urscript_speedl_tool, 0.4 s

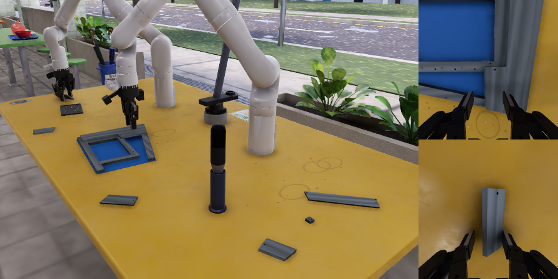R -736 513 1784, 1 100 4, 38 -4 92, 47. L -296 468 1271, 0 100 0, -49 0 87, 51. Camera 536, 0 39 92, 100 0 0

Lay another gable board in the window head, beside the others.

speedl(in_tool([0.001, 0.000, 0.000, 0.00, 0.00, 0.00]), a=5) # right
rq_move(143) # right
speedl(in_tool([0.000, 0.000, 0.000, 0.00, 0.00, 0.00]), a=5) # left
rq_move(102) # left
